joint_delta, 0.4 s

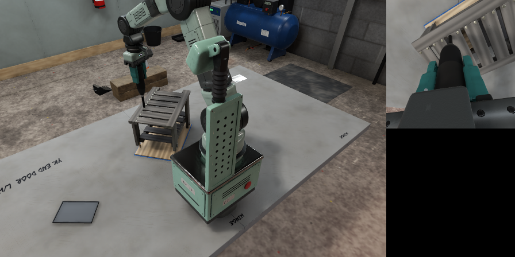R joints -2 20 7 99 -3 61 -10, 461 25 1123, 0 -1 -100, 34 -94 1, 37. Camera -491 473 1644, 63 -48 -61, -62 -79 -2

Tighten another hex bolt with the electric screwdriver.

R502505500504503495497490
